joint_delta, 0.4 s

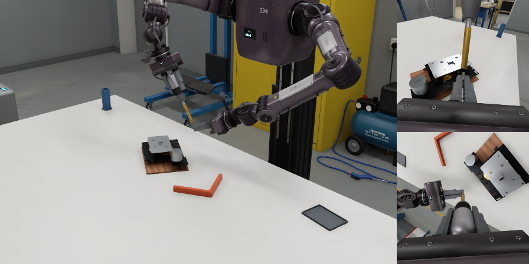R joints 106 38 -107 98 -64 32 -46, 472 -69 261, -18 41 -90, 34 -83 -44, 34. L joints 65 53 -115 112 12 0 -122, 440 2 122, 39 -83 -40, -91 -42 1, 2. Torso joints 752. Base. Camera 1534 1290 842, -60 -70 -40, -76 65 -1

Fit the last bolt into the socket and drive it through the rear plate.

R501500500500500501500466 L499500504502505504500498 B500500500
